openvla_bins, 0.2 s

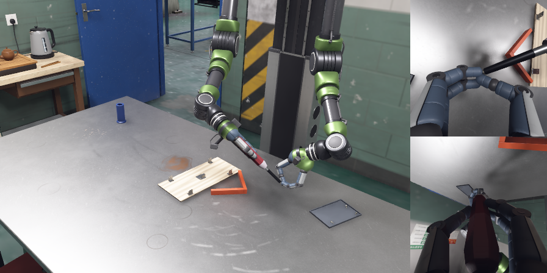R 161 61 1325, 71 68 19, -8 -19 98, 19, tips 0 -18 144, 12 19 146, -12 17 146. L 272 172 1361, -54 80 25, -66 -59 46, 0, tips 0 4 127, 12 -3 130, -12 -3 130. Base. Camera 836, 2 -89 -46

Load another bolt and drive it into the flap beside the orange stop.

128 129 128 128 128 128 8 128 128 128 128 128 128 128 128 128 128 128 128 128 128 128 0 128 128 128 128 128 128 128 128 128 128 128 128
